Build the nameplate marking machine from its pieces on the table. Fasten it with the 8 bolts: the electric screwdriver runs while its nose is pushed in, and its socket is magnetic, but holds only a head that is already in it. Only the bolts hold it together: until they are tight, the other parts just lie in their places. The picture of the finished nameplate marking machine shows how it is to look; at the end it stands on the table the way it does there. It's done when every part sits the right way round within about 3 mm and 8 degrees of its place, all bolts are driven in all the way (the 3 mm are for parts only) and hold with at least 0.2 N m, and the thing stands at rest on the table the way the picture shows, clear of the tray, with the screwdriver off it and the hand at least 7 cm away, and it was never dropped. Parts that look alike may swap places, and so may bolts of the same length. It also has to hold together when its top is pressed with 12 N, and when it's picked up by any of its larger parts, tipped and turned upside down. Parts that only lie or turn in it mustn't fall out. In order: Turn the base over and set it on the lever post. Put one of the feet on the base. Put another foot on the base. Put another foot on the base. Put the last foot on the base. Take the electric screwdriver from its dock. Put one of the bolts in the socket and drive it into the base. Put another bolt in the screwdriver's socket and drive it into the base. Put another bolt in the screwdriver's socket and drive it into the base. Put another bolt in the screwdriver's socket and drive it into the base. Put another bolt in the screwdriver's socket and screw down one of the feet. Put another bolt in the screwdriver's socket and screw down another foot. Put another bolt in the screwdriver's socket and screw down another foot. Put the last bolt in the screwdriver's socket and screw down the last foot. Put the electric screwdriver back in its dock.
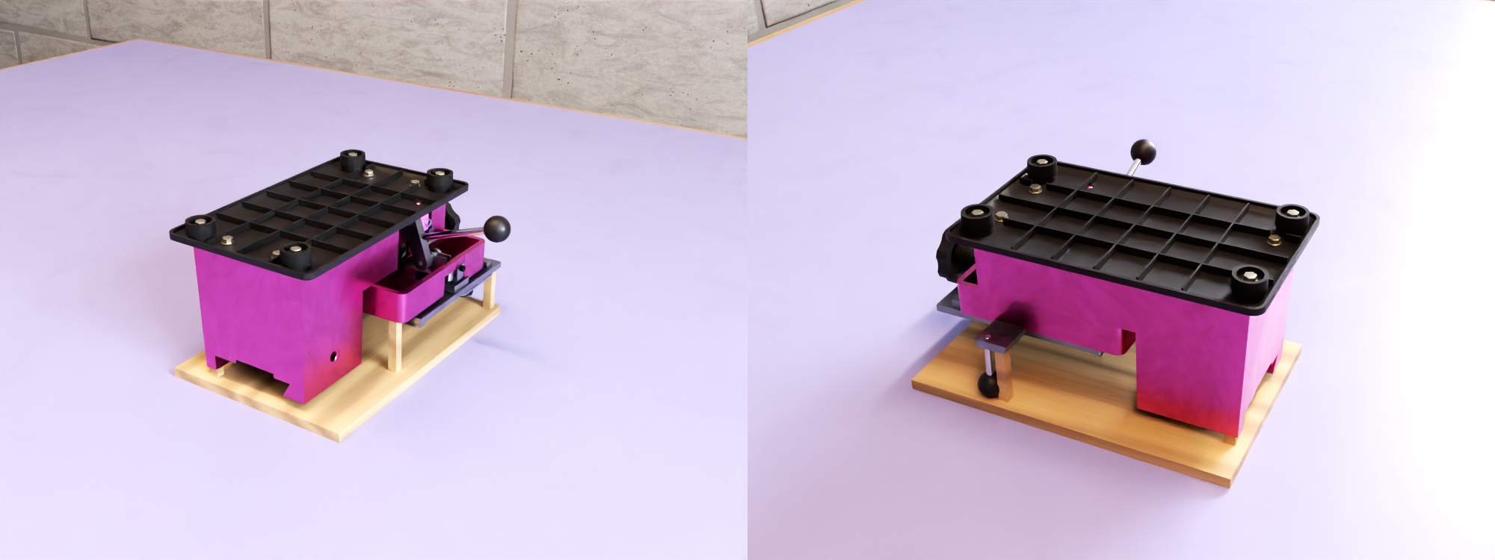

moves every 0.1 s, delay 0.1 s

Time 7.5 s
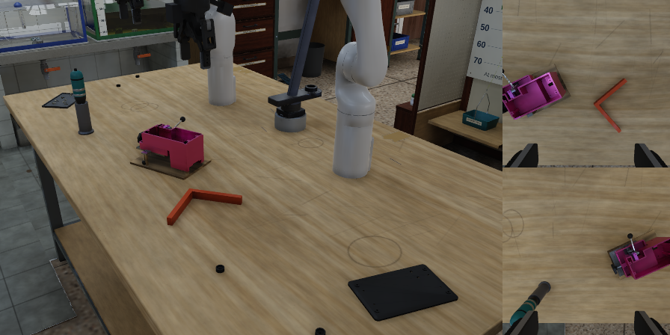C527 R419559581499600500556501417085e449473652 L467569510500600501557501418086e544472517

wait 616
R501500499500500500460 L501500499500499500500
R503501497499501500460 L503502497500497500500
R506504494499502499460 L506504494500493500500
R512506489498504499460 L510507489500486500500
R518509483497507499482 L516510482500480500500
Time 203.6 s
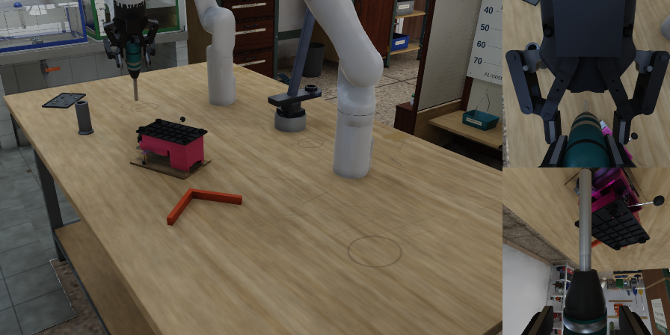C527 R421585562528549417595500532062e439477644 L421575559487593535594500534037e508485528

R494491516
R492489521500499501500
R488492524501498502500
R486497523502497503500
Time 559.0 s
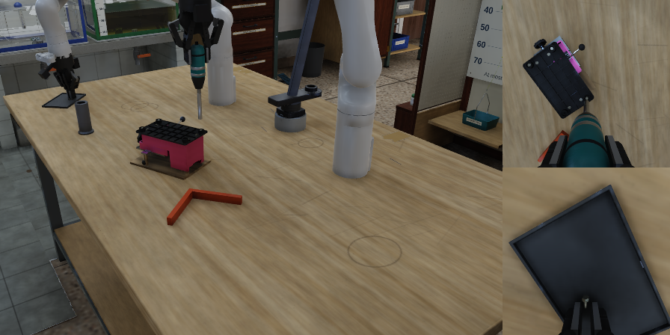C527 R331643672506599508420500560002e388511675 L465573538498600500590502543037e542472531

hold
hold
hold
hold
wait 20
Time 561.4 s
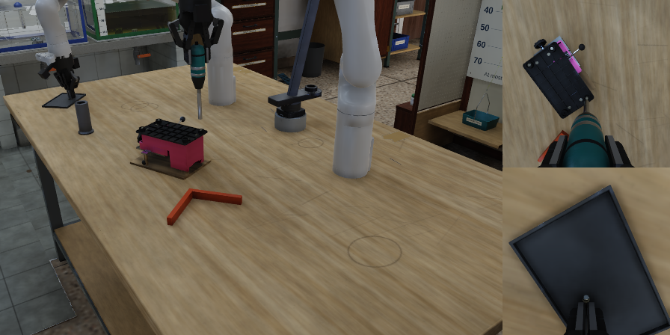C527 R331643672506599508420500560002e388511675 L465573538498600500590502543037e542472531

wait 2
R500496500 L499499502
R500492500 L496499505
R501485498499499500500 L491498511
R503480497499499499500 L485497517500501500500
R507480494498497497500 L479496525e480505511
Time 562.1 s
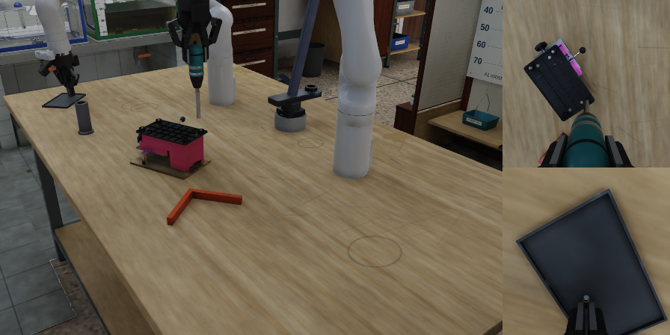C527 R332639671506600508419500559002e389509675 L463573540498600500590502543037e540472531

R512483489497494495500 L475496530500501500500
R519485482495491493500 L471495534
R524482475493488492500 L468494537500501500500
R530481470491485490500 L467494540
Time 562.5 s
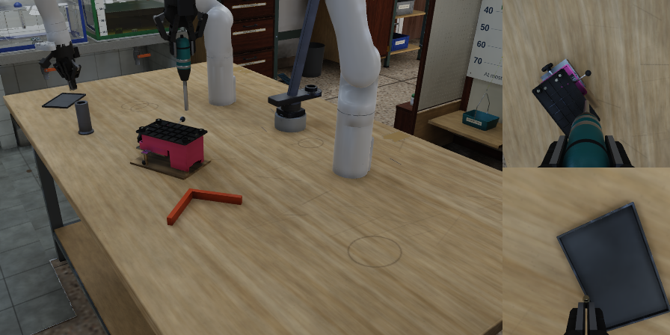C527 R338630665513599503414510550002e394504677 L451571554499600500591501542037e525477538

R535479467489483489500 L467495540500502500500
R538480465487482488500 L468495537
R538482464486483488500 L470495533
R539484463486483489500 L475496528501501501500
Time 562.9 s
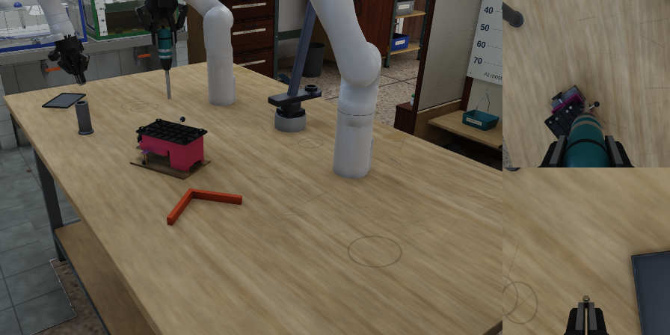C527 R353621651528596492407529524002e396502680 L437569571499600499591501540037e510485546

R539486464485483489500 L481497523
R539488463484483490500 L487499516
R539489463483484490500 L491501510
R540490462482484491500 L495503504
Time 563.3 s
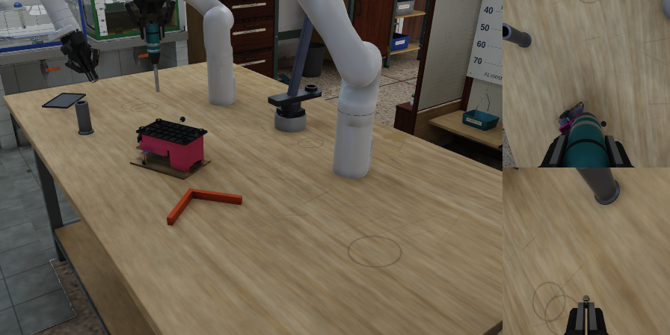C527 R370615634545587481411544493002e395504682 L430568580499600500592501540037e504491551

R539492464481485492500 L498503501
R538495464481486493500
R537497464481487493500 L500500500
R538498463480487493500
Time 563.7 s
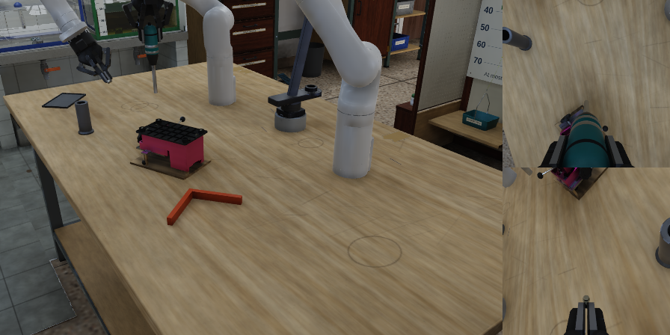C527 R387611619559575470420546461002e391509685 L429570581498600500592501540037e503491551

R537499464479488494500
R537501464478489495500
R538503464478490495500
R537505464478491495500
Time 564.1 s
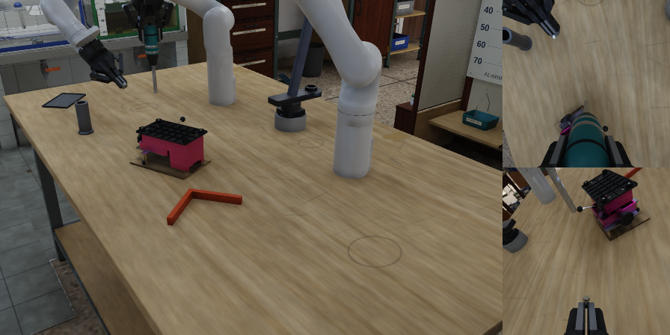C527 R403611603571559461434536435002e384520688 L429570581498600500592502540037e503491551

R536506464477491496500
R535508466478493496500
R533509469480494497500
R527509474483496498500
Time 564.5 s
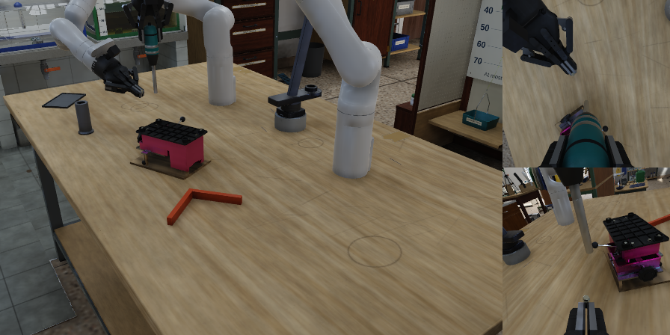C527 R418613589579541454445516418002e374539688 L429570581498600500592502540037e503491551

R522508479486497498500
R515507486490499499500
R509505491494499499500
R503502495
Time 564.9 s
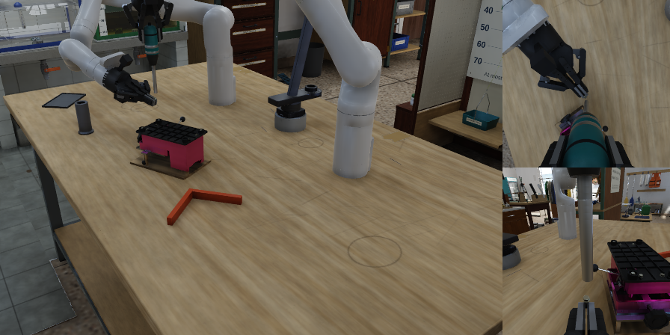C527 R427615582582530451448501414002e370551687 L429570581498600500592501540037e503491551

R501501498
hold
hold
hold
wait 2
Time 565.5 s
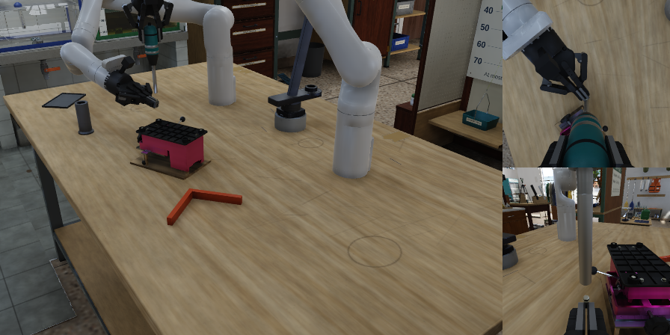C527 R427616581582530451449501414002e370552686 L429570581498600500592501540037e503491551

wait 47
L500500499
L500503499
L500506499
L500508500
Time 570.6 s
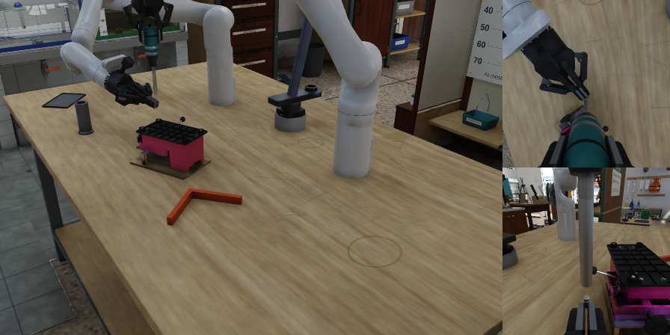C527 R427616581582530451449501414002e370551686 L429571580499600500592501540037e503491551

L500508500
L500505500
L500503500
L500501500
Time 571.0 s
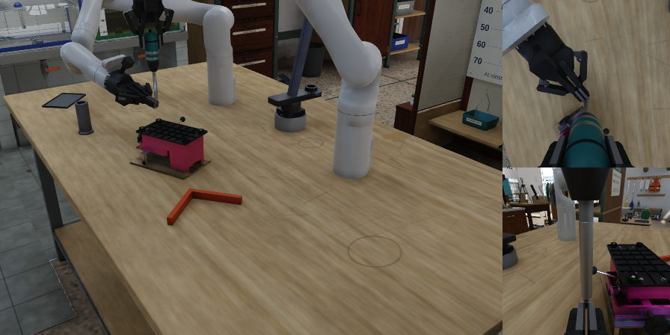C527 R427616581582530451449501414002e370551686 L429574580498600500592501540037e503491550

L500501500
L500500500
L500501500
hold
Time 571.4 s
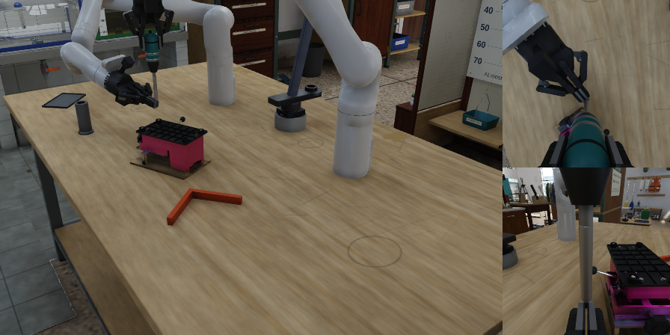C527 R427616581582530451449501414002e370551686 L429575580498600500592501540037e503491550

hold
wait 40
R500500500500500500514
R500500500500500500504
R499500501
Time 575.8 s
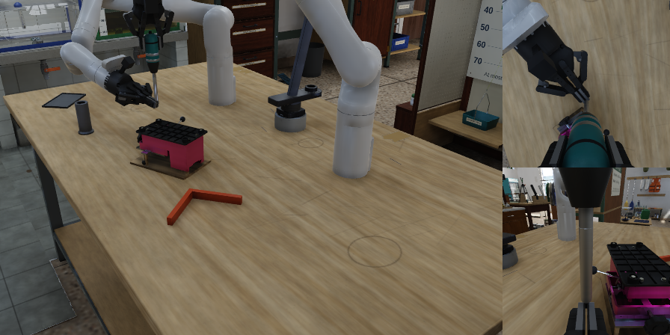C527 R427616581582530451449501414016e370551686 L429575580498600500592501540037e503491550

R496499503 L500497500
R492497505 L501494499
R489495506501501499500 L502492496
R489494506504502498500 L504491491
